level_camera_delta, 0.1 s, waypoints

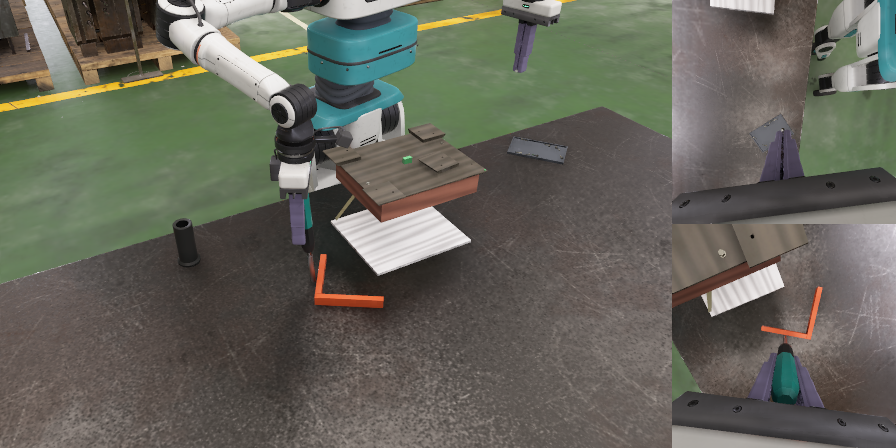R -71 675 893, 0 100 0, -3 0 -100, 27. L 459 558 1423, 0 100 0, -67 0 74, 2. Base. Camera 802, 0 59 81, 100 0 0

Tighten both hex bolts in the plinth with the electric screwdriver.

R502499503500503500490 L500500500500500501498 B500500500
